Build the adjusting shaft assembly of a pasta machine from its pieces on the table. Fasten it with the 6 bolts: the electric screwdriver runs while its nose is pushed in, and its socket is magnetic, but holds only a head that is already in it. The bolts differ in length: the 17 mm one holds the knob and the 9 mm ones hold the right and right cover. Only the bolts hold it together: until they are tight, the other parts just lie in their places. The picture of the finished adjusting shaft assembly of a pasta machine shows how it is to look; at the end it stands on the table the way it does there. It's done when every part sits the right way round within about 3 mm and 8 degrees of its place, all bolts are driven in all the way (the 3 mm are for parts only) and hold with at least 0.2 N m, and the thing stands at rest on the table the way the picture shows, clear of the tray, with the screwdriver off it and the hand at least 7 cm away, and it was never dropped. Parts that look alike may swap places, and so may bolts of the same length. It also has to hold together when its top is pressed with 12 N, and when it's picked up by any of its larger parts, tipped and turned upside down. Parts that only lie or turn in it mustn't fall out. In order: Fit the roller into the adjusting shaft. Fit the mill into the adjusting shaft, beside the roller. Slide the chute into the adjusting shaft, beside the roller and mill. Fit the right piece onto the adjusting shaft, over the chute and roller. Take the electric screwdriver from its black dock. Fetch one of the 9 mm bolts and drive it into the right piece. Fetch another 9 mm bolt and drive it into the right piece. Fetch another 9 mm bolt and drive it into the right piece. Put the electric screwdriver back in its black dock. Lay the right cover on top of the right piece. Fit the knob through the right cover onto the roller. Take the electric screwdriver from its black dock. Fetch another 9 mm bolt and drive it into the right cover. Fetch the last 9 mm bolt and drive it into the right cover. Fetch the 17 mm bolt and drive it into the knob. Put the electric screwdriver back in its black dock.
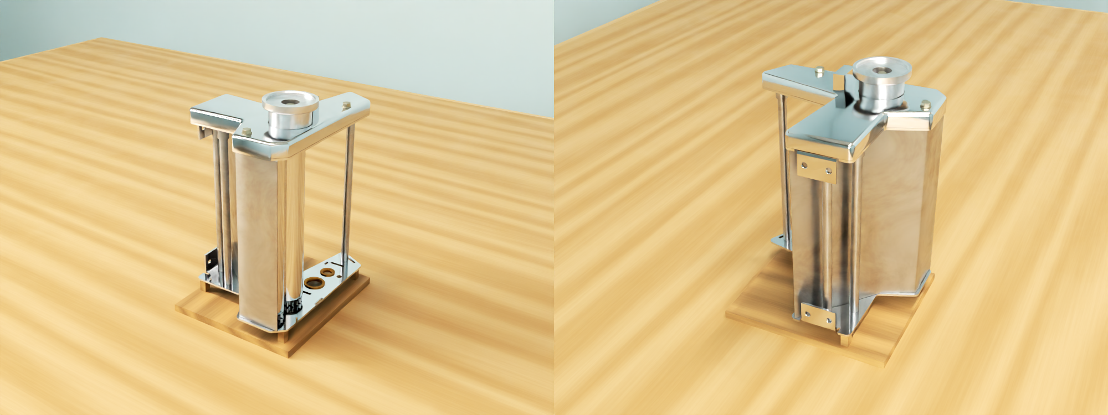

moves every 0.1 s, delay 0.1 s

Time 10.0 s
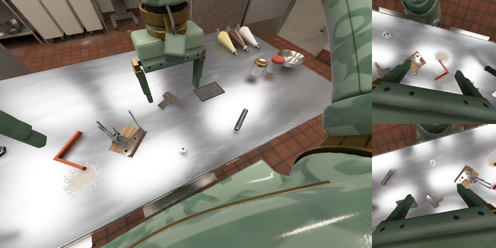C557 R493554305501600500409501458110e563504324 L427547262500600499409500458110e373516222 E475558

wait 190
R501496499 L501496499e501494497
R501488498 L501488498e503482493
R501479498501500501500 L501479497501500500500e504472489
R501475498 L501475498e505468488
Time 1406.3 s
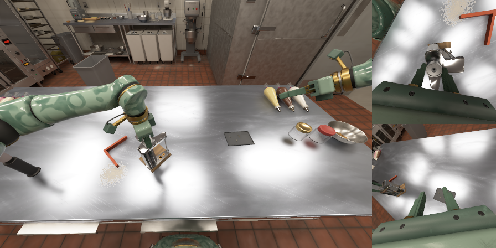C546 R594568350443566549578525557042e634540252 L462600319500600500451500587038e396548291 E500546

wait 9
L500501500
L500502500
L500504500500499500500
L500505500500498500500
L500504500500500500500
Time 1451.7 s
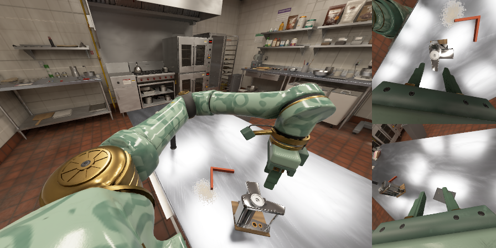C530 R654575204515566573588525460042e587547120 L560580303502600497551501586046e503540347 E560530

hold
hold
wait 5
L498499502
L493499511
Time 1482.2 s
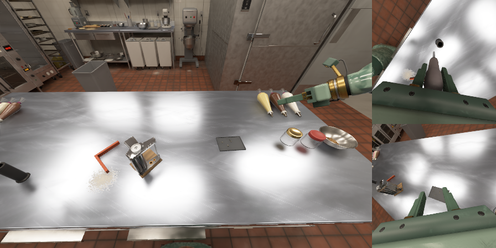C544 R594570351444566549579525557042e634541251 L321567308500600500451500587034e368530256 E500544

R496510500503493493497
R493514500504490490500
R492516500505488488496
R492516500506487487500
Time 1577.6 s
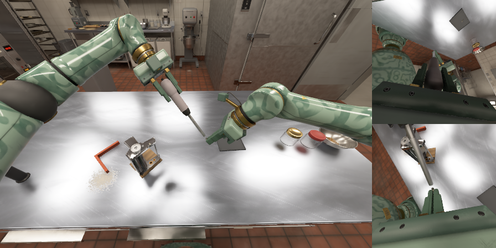C544 R520589317443582507539520590002e616547279 L492555335559571462576467556035e417537301 E500544

R497495502510491499500
R497496501506495499500
R498497501
R498498501
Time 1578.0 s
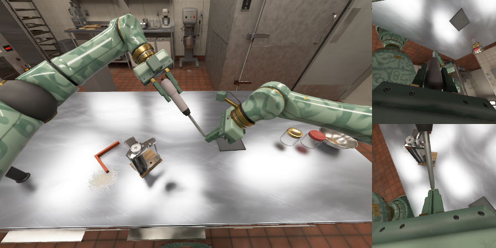C544 R519587318442581511528507596002e616546280 L492555335559571462576467556035e417537301 E500544

R499498502
R500498502
R501498501
R501499502 L501500498499500500500
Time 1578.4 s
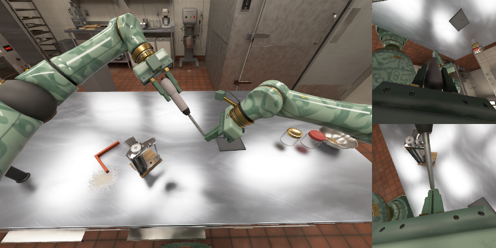C544 R519587319443581510528507596002e615546280 L492554336559571463575467556035e417537301 E500544

R500499502500501500500
R500499500496504501500
R499498499492508502500
R499497497490510503500
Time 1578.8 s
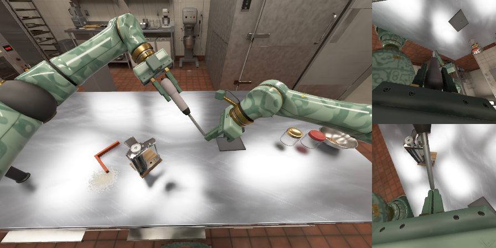C544 R519587319443581510529509595002e615546280 L492555336560571464575467557035e417537301 E500544

R498497497491509503500
R497497497495506502500
R497496499
R496495500
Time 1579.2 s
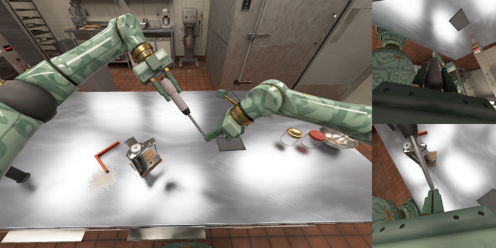C544 R518587318441581507540522589002e615547280 L492554336559571463575467557035e417537301 E500544

R496494501
hold
R497496501
hold
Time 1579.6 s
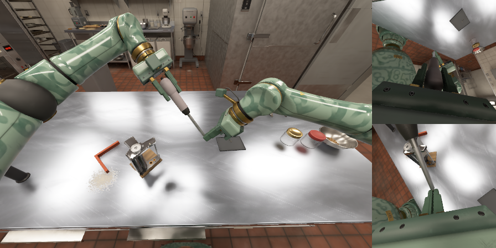C544 R517586318442581507540522589002e614547281 L492554336559571462576467557035e417536301 E500544

R499497500
R500499499
R501501498500500501500
hold
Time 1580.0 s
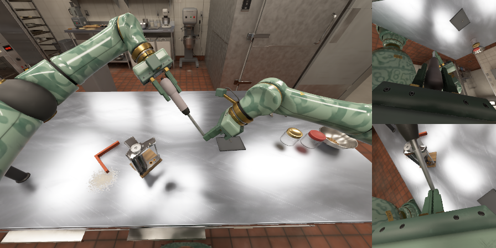C544 R517586318442581507540522589001e614547281 L492554336559571462576468557035e417536301 E500544

L501500499
hold
hold
hold
hold
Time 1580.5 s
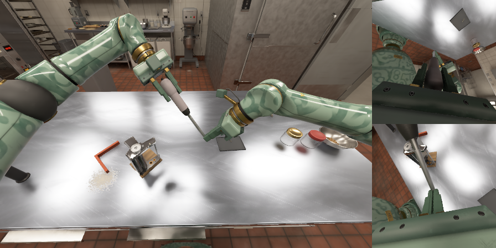C544 R518587318441581507540522589001e614547281 L492555335559571462576468557035e417536301 E500544

hold
hold
hold
hold
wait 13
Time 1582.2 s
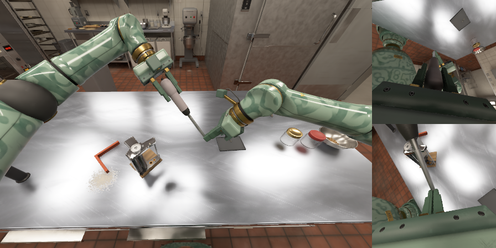C544 R518587318441581507540522589001e615547281 L492555335559571462576468557035e417536301 E500544

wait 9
R500500499
R501501499500500500514
R501501499500500500509
R500500499
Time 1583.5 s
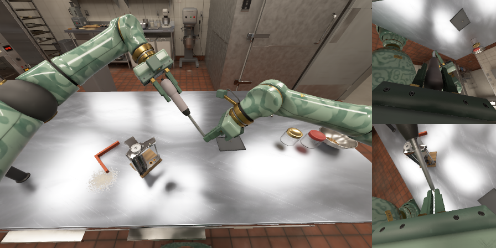C544 R518587318441581507540522589014e615547280 L492555335559571462576467557035e417537301 E500544

hold
R504500497
R514501493
R522502493498502500500
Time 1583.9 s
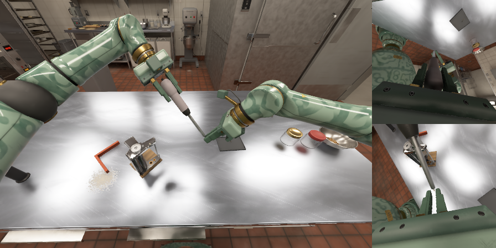C544 R518587317441581507540522589010e615547280 L492555335559571462576467557035e417537301 E500544

R524502497495507499500
R519503502492511499500 L498498499
R512505505490514498500 L494496500501500501500
R507508507489515498500 L491495499
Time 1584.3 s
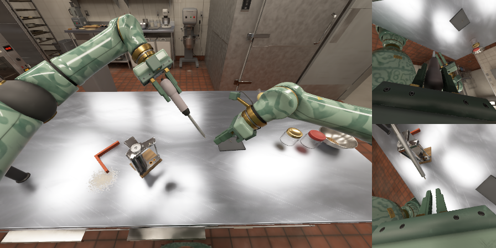C544 R527588316442581507548527583010e620547274 L492555335559571462576467557035e417537301 E500544

R506508507489516498500 L491494499501500502500
R507508507490516498500e498498503 L490495497501500503500
R507508508490516498500 L487496494503500505500
R507508508490516498500 L483498491504500506500
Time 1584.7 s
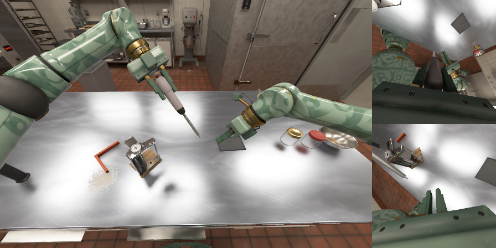C544 R531592320446584507568539562010e620547274 L488553335556575464577469556035e415534300 E500544

R507508507490516497500 L481498490504500507500
R506509506490516497500 L481499490504500507500
R506509507491517498500 L482498490505501507500
R507509507491517498500 L481498490505500507500
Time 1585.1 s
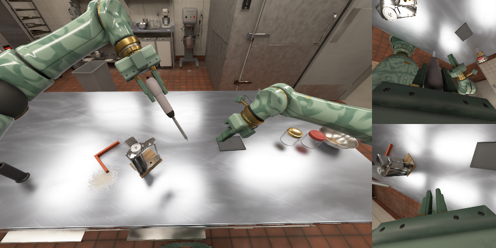C544 R534595323450586506580543541010e619547276 L481553331549582469580473554035e408531297 E500544

R507509507491517498500 L481497490504500507500
R506509507491516498500 L481497491504500507500
R506508508491516498500 L481498491504500507500
R506508507492517497500 L481498491504500507500
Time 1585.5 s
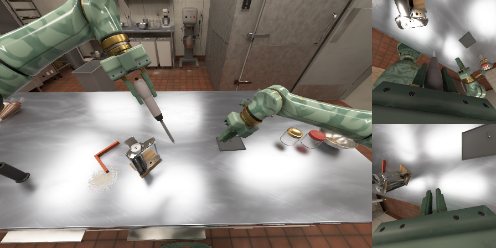C544 R536600326454588506588545514010e618549277 L473552328539589475582478552035e402528294 E500544

R506508507492517497500 L481498490504500508500
R507508508492517498500 L482497491505500508500
R508508508492517498500 L482498491505500507500
R507508508492517497500 L482498491504500507500
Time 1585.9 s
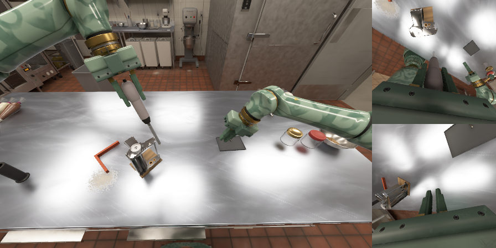C544 R540604330458591505589542482010e616550278 L464552324528595483585485551035e397525290 E500544

R506508507492517497500 L481497491504500507500
R506508507493518498500 L481497491504500507500
R507509507493518498500 L481497490504501507500
R507508507493517497500 L481497490505500508500
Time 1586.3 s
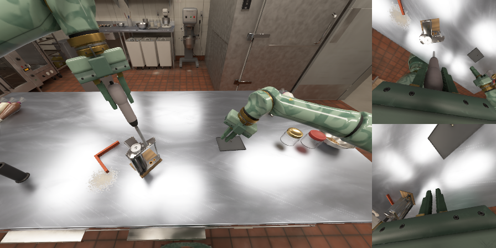C544 R543608333463593505582535455010e615551280 L456552320518598489586490550035e392521285 E500544

R507508507494517497500 L481497490505500508500
R507508508494518497500 L482499491504500507500
R507508508494518498500 L485502491503500506500
R507509508494518498500 L488504493503500505500
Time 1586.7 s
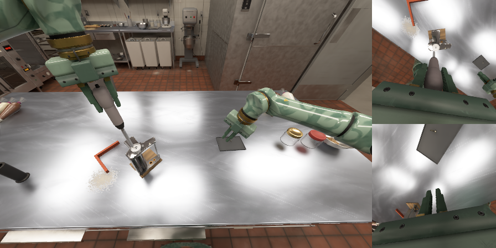C544 R546611337468594504569527432010e613552281 L448552317507600496587496550035e387519280 E500544

R506509508494518497500 L489505494502500504500
R506508508494518497500 L491506496502500503500
R507508508494518497500 L494508498501500502500
R507508507495518497500 L498510499
